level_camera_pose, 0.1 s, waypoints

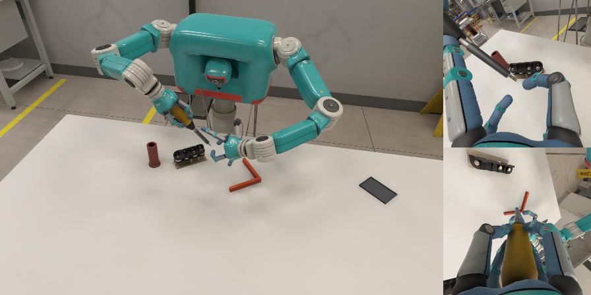R -114 620 883, 59 80 7, 80 -57 -21, 28, tips 0 -19 123, 21 0 122, 0 23 122, -21 0 122. L -9 738 880, -74 42 52, 44 -28 85, 27, tips 0 20 111, 98 0 107, 0 -20 112, -95 0 109. Base. Camera 1649, 1 64 77, 100 -2 0
R471655471559580507580443479028t500500500i500500500m500500500r500500500 L498685470426542552544472585027t500500500i500500500m500500500r500500500 B500500500

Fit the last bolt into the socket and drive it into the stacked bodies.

R469655472560580507579442479013t501524485i465496475m502466478r533496477 L500683469427543552541466585032t500503500i500500501m500497500r499500500
